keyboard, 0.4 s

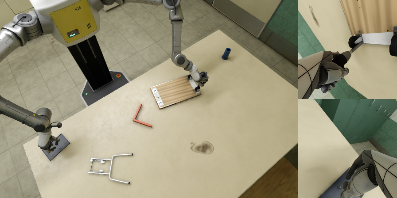R -611 1079 272, 9 100 0, -38 3 -92, 0, tips 18 40 122, 19 63 124, 7 46 80, -11 43 71. L 336 1002 712, 90 30 31, -15 -45 88, 0, tips 25 -82 120, 25 -82 98, 6 -50 85, -12 -38 75. Base. Camera 1894, -4 88 47, 100 5 0

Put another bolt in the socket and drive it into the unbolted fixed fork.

R> f16 L> r3 k1 j1
